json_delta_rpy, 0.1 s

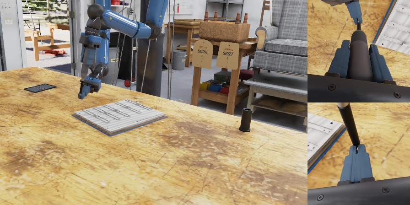R 497 33 809, 89 25 -39, 32 -93 15, 1. L 482 57 979, 18 -11 -98, 11 99 -9, 31. Base. Camera 1426 1058 1244, -79 -52 -32, -56 83 5

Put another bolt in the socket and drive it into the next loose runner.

{"right": {"grip": 0.00}, "left": {"position": {"x": -0.4, "y": 0.1, "z": -0.3}, "rotation": {"roll": -1.3, "pitch": 1.1, "yaw": 7.8}, "grip": 0.00}}
